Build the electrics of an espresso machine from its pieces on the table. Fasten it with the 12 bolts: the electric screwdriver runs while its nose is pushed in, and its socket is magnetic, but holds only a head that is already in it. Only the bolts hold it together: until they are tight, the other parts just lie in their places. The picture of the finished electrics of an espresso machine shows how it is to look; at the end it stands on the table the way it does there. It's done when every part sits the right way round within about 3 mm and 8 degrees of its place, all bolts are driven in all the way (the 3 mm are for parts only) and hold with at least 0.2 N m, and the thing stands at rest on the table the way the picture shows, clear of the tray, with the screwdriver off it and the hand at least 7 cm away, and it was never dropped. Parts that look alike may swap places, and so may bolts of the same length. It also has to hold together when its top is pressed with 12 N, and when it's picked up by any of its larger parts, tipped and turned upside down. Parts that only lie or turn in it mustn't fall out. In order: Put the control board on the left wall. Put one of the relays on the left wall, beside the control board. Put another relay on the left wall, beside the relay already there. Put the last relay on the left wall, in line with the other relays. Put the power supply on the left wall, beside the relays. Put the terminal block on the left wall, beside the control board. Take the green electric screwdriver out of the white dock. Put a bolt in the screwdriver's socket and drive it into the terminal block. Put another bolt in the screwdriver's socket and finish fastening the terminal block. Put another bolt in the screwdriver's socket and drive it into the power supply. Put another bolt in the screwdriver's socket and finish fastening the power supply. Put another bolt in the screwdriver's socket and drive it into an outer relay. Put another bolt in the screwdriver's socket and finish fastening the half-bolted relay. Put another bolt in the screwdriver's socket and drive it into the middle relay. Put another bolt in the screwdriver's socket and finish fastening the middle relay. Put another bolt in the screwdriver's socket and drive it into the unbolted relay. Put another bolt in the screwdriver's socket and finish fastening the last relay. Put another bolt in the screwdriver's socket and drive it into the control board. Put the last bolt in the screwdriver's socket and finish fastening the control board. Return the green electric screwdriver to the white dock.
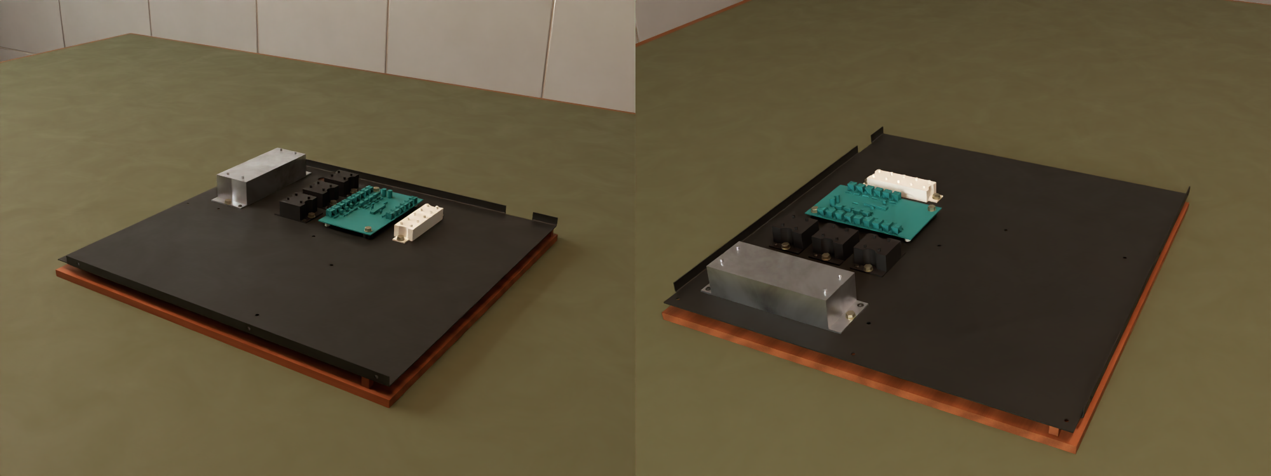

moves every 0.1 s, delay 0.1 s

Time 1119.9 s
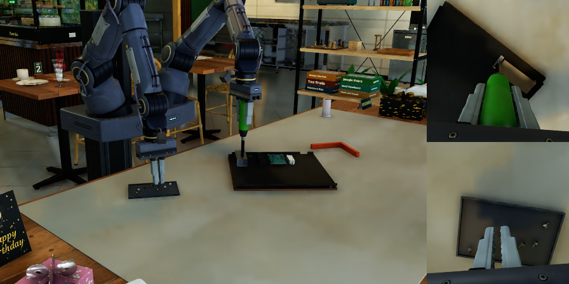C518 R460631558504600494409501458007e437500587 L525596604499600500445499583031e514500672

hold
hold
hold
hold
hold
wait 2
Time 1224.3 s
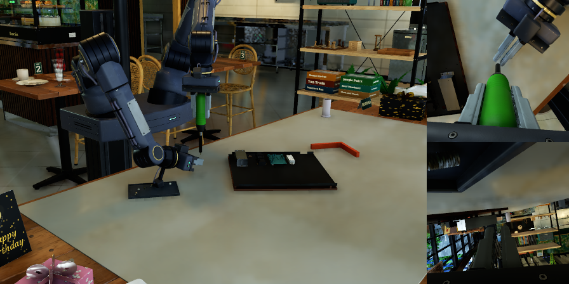C518 R490627597561534572426493566007e423535558 L490590597499600500402499519031e493491665

R488500490491499504500 L518500509499503500500
R481501483486498507500 L528500513500505500500
R475502477482497510500 L538500517500506500500
R471502472479496511500 L545501520500507500500
R469501470477496512500 L547501521500507499500
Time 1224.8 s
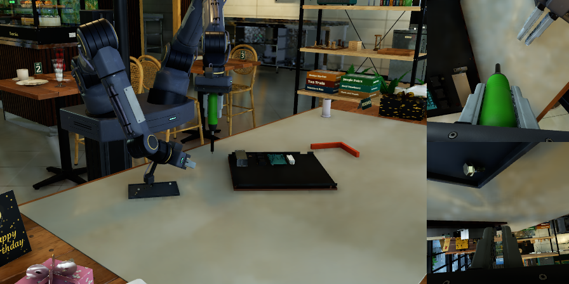C518 R482628589554553565424498565010e422524561 L502591602499600500403499526031e499491670

R468500469477495513500 L547501521500507499500
R467500468477494514500 L547502521500508500500
R468500468478494514500 L544503520500508500500
R467500467478494514500 L540504518500506499500
R466499466478494515500 L532506515500505500500
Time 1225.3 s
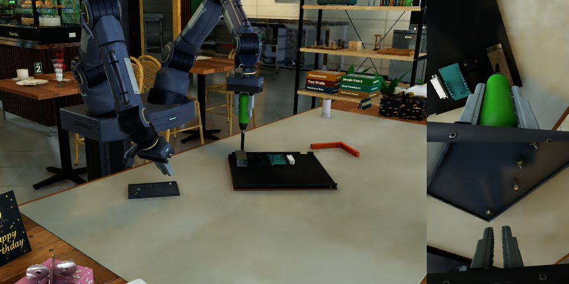C518 R463629570530588536417505556010e424504575 L530593614499600500409499540031e512494680

R467498467479493515500 L521508510500503500500
R469499470481493515500 L510507505
R474502475484495513500 L503504502500501499500
R480507481488496510500
R488510489492497506500 L499500501
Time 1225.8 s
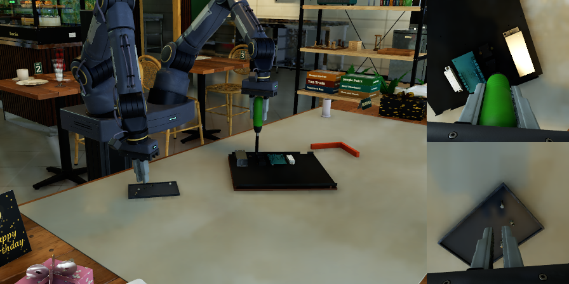C518 R448628555506600507411502545010e432500583 L538597617499600500410500544031e515496680

R494509495
R498506500499500501500
R499503501
hold
hold
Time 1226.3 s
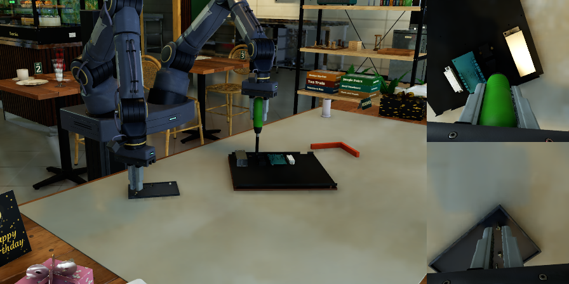C518 R445632552500600500410500543010e436503583 L538597617500600500410500544031e515497680

hold
hold
hold
hold
hold
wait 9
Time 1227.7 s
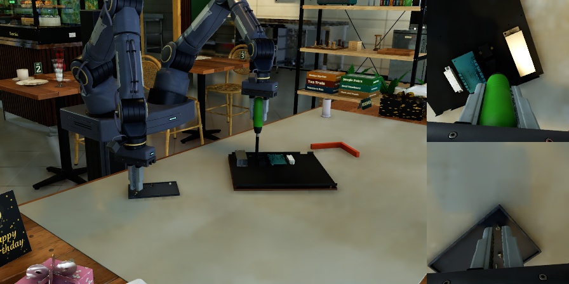C518 R445633552500600501410500543010e436503583 L538597617500600500410500544031e515497680

hold
hold
hold
hold
hold
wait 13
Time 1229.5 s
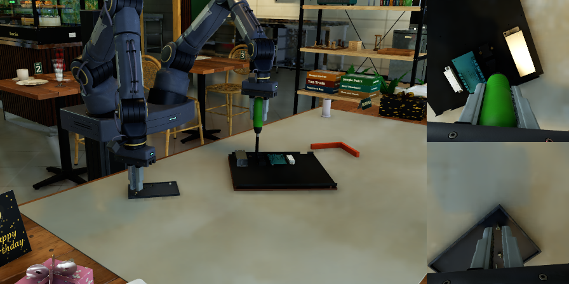C518 R445633552500600501410500543010e436503583 L538597617500600500410500544031e515497680

hold
hold
hold
hold
hold
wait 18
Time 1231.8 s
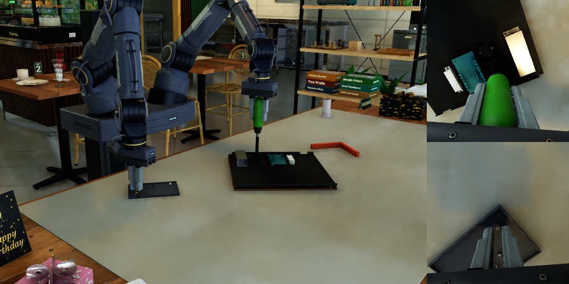C518 R445633552500600501410500543010e436503583 L538597617500600500410500544031e515497680

hold
hold
R499501500 L499499500
R499503500500501500500 L498501500
R499504500 L498504500
R499505500499501500500 L498506501
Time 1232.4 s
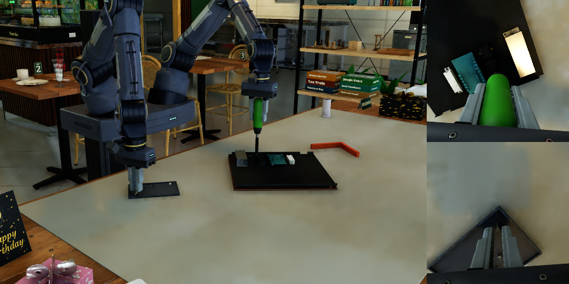C518 R445634552500600501410499544010e436503583 L538598617500600500410500544031e515497680

R499505500 L499505501
R499504501 L500504501
R499502501 L500502501
R500501501500500500497 L500502501
L500501501
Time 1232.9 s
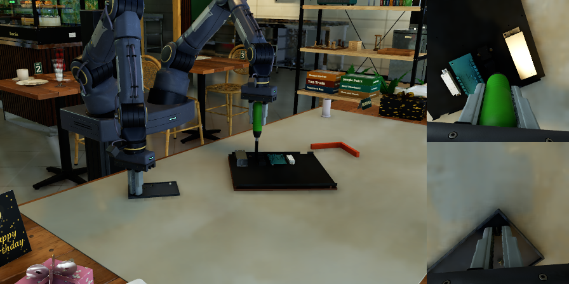C518 R445636551500600500411500545010e437505582 L538601617500600500410500544031e516498678

L500501501
L500500501
R499500500500500499497 L500501501
hold
R499500501500500500500 L499500500
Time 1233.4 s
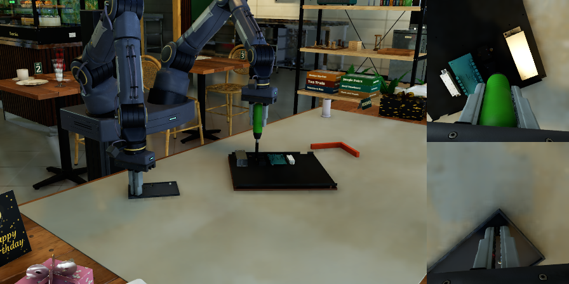C518 R445636551500600500411500545006e436505581 L538602617499600500410500544031e516499678

L499500501
hold
hold
hold
hold
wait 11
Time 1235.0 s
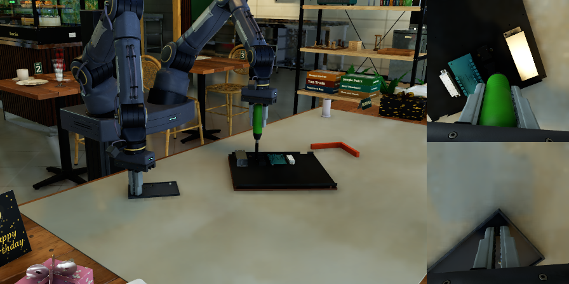C518 R445636552500600500410500545006e437505581 L538603617500600500410500544031e516499678

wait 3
R499498500
R500497501
R500495502500495500500 L499500500
R500494503500488500500 L499501500
R500495504500479500500 L499502501
R500497505500473500500 L499503501
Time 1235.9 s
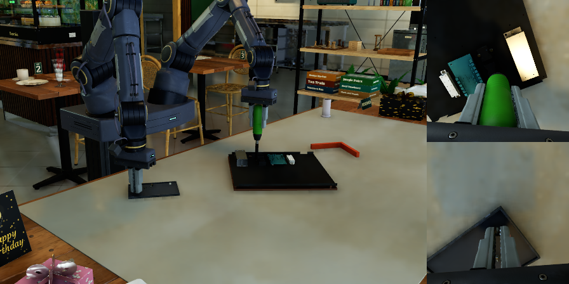C518 R445634552500600500404500528006e435503582 L538603617500600500410500544031e516499678

R500500505500473500500 L499504501
R500503503500477500500 L500505501
R501504502500486500500 L500505501
R500504501500494500500
R500502501 L499504501
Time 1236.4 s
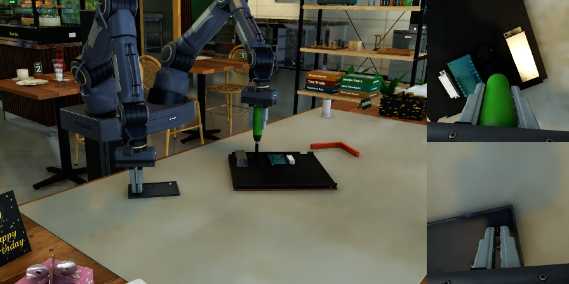C518 R445635554500600500400500495006e433504580 L538604617500600501410499544031e516499677

R500501501500500500505 L499504501499500500500
L499504501
hold
L499504501
hold
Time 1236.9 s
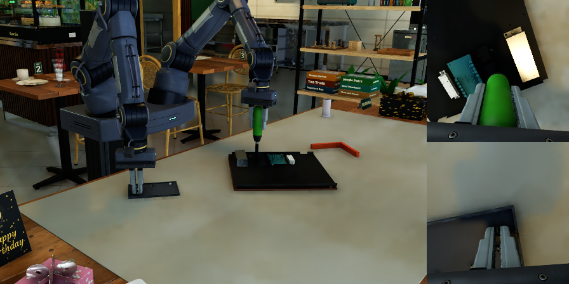C518 R445636554500600500400500494009e433504579 L538604617500600500410500544031e516500677

hold
hold
hold
hold
hold
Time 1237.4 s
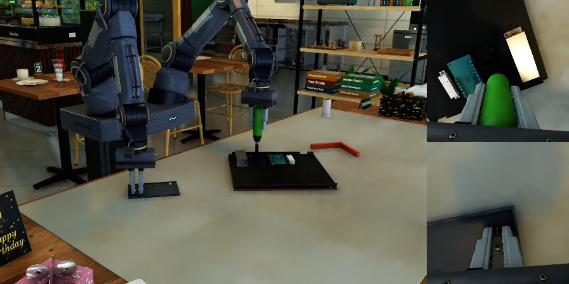C518 R445636554500600500400500494011e433504579 L538604617500600500410500544031e517500677

hold
L499504501
hold
hold
hold
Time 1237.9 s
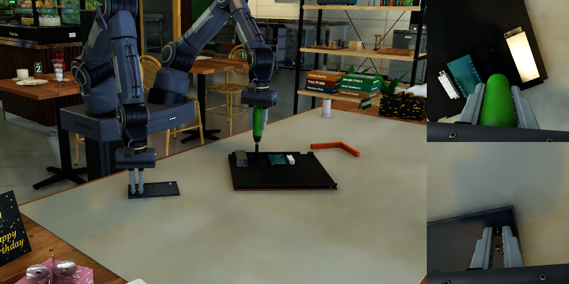C518 R445636554500600500400500494011e433504579 L538605617500600500410500544031e517500677

hold
hold
L499504501
hold
hold
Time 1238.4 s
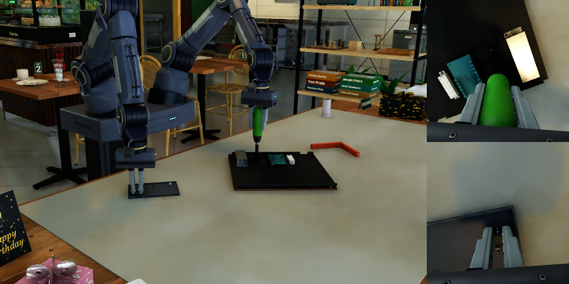C518 R445636554500600500400500494011e433504579 L538605617500600500410500544031e517500677

hold
hold
hold
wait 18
R500499499499500500500 L499502501
R500499498498500500500 L499501501
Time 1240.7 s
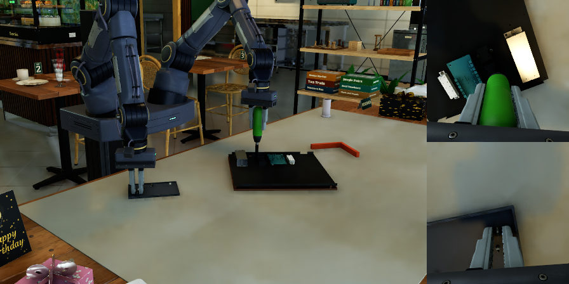C518 R445636554500600500400500494011e433504579 L538605617500600500410500544031e517500677

R500498496496501499500 L499498501
R500498494495501499500 L499495501
R500498495495501500500 L499490501
R499500497496501500500 L499484500
R499500498 L499480501
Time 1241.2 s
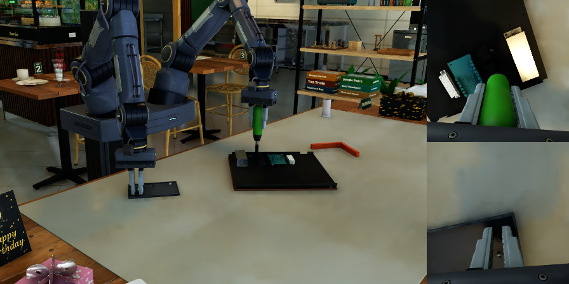C518 R445636551500600494400500495011e434504581 L538603617500600500410500544031e516499678

R499501499499501500500 L499482501
R500501500 L500486501
L500491501
L500494501
hold
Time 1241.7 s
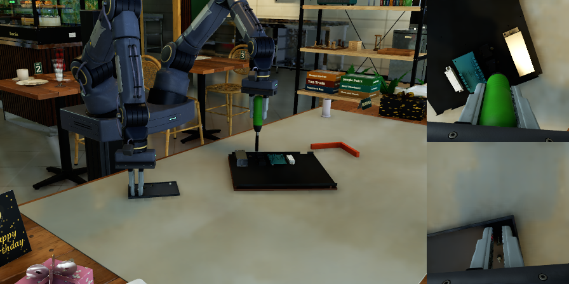C518 R445636551500600492400500496011e435504581 L538595617499600500410500544031e514496681

hold
L499499501
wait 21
R499500501500500500489
hold
hold
hold
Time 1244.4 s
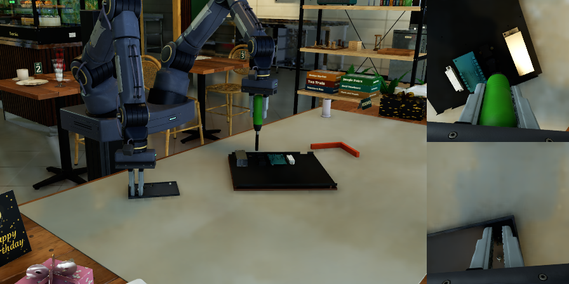C518 R445636551500600492400500496011e435504581 L538595617499600500410500544031e514496681

hold
hold
hold
hold
hold
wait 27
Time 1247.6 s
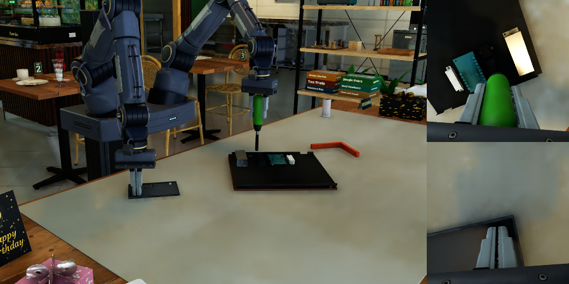C518 R445636551500600492400500496001e435504581 L538595617499600500410500544031e514496681

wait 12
R500499500 L496497499
R500497500 L492494497500499500500
R500492501 L483489493500498500500
R501486503501501499500 L474485490500498500500
R506481508504503496500 L466483487500497500500
